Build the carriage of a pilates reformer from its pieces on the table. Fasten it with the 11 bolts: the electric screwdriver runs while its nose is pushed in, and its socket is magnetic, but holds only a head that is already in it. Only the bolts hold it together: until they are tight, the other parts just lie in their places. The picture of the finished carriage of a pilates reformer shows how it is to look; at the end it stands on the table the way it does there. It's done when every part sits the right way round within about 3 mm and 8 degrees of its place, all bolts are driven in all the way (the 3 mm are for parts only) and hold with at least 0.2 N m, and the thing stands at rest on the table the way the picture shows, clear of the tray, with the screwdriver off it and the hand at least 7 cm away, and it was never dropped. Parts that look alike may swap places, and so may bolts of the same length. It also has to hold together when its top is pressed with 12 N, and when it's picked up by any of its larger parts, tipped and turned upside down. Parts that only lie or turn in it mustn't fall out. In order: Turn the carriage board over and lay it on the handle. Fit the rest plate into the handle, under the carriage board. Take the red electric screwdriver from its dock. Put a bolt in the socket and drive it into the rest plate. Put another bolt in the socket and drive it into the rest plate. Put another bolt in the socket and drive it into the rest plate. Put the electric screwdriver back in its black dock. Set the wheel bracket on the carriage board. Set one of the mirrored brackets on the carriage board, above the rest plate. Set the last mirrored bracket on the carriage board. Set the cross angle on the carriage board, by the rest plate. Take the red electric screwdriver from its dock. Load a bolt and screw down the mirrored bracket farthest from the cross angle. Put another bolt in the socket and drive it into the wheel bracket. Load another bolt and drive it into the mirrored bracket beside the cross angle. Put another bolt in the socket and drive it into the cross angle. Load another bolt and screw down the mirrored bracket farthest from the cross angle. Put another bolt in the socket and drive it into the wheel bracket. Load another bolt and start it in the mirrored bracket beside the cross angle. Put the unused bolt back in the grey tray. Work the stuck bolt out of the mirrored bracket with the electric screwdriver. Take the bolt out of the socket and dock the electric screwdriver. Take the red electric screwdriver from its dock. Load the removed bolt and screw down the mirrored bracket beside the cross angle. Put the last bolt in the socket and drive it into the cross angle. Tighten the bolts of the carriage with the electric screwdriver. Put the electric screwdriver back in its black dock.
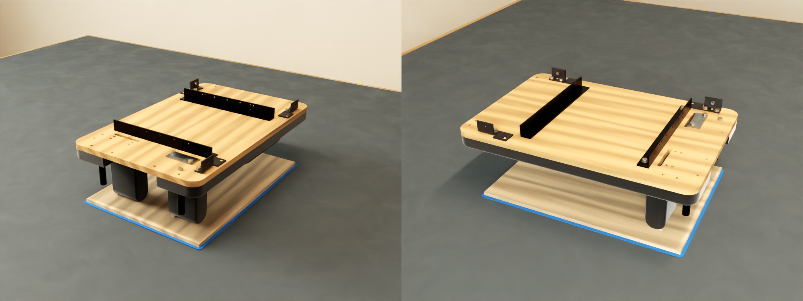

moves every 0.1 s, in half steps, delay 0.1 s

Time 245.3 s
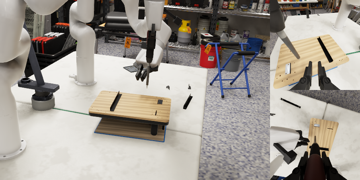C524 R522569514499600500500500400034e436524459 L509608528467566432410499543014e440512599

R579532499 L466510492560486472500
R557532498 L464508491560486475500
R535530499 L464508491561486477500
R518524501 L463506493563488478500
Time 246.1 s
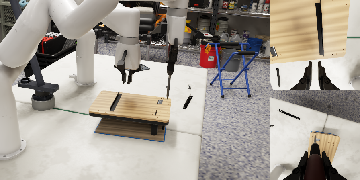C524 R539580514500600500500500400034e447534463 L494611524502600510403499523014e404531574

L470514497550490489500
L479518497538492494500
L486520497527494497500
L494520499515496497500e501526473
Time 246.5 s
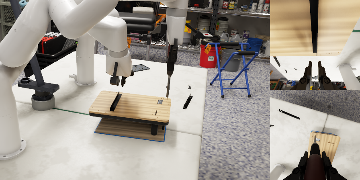C524 R539580514500600501500501400034e447533463 L488615523507590544401500515014e404539564

L498518499
L499512497
hold
hold
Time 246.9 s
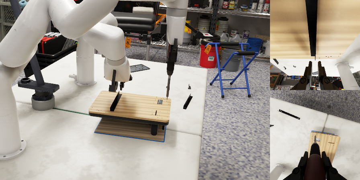C524 R539580514500600501500501400034e447533463 L488618523507588546401500514014e404542562

hold
hold
hold
hold
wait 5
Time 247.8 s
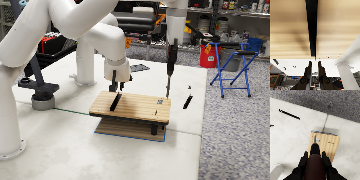C524 R539580514500600501500501400034e447533463 L488617523507588546401500514014e404541562

hold
hold
hold
hold
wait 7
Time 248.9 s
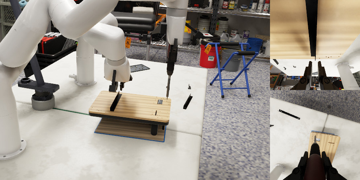C524 R539580514500600501500501400034e447533463 L488617523507588546401500514014e404541562

hold
hold
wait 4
L500502500
L498506499
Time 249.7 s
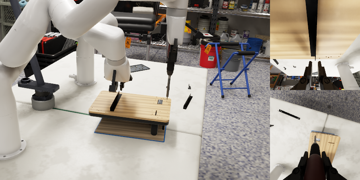C524 R539580514500600501500501400034e447533463 L488618523507588546401500514014e404541562

L497512501
L497518501
L497520501
L498516499
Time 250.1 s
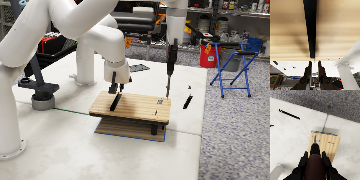C524 R539580514500600501500501400034e447533463 L487621523507588546401500514014e404542561

L500512500
hold
hold
L500500500500500500486
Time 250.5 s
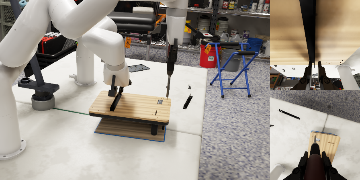C524 R539580514500600501500501400034e447533463 L487622523507588546401500514014e404543561

hold
hold
hold
hold
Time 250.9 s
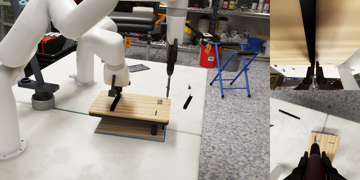C524 R539580514500600501500501400034e447533463 L488622523507588546401500514002e404543561

hold
hold
hold
hold
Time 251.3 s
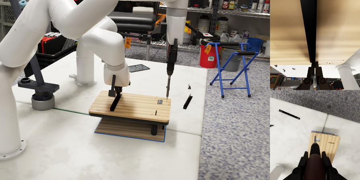C524 R539580514500600501500501400034e447533463 L488622523507588546401500515001e404543561

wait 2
L497500501501500503500
hold
L497500501501500503500
hold
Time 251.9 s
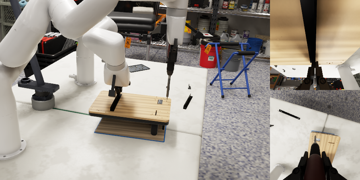C524 R539580514500600501500501400034e447533463 L488622523506588546401500515001e404542561

hold
hold
hold
hold
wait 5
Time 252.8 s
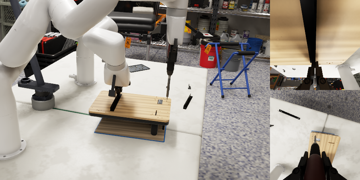C524 R539580514500600501500501400034e447533463 L488622523506588546401499515001e404542561

hold
hold
hold
hold
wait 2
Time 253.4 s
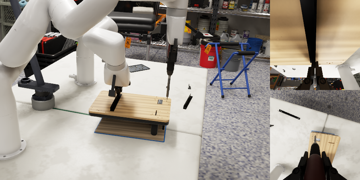C524 R539580514500600501500501400034e447533463 L488622523506588546401499515001e404542561

hold
hold
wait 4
R501500498
R499502497
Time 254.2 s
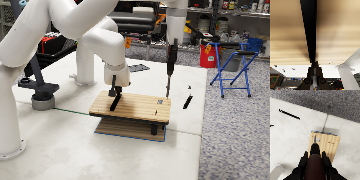C524 R539580514500600501500501400034e447533463 L488622523506588546401499515001e404542561

R498506499
R499506502
R499506502
R501506498
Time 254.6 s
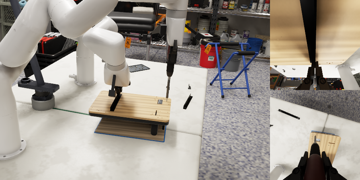C524 R538582514500600501500501400034e447533462 L488622523506588546401499515001e404542561

R499504497
hold
R500498500
hold
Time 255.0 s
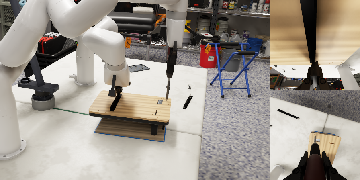C524 R538583514500600501500501400034e447533462 L488622523506588546401499515001e404542561

hold
hold
hold
hold
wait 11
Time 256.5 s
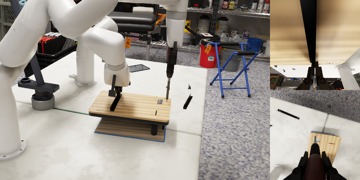C524 R538583514500600501500501400034e447533462 L488622523506588546401499515001e404542561

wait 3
R500500500
R500504500
R500506500
R498506499
R498506499
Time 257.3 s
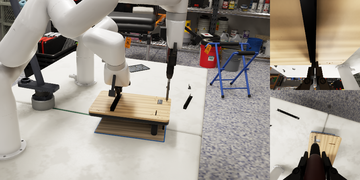C524 R538584514500600501500501400034e447533461 L488622523506588546401499515001e404542561

R500508500 L497502501
R500512500
R500516500 L499504502
hold
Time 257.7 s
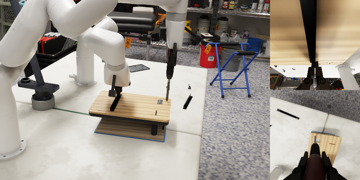C524 R538584514500600501500501400034e446532461 L488623523506588546401499515001e404542561

R501514498
L498500499
hold
L498500499
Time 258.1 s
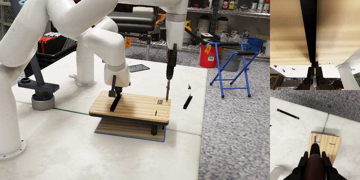C524 R538585514500600501500501400034e446532461 L488623523506588547401499515001e404542560

hold
hold
hold
hold
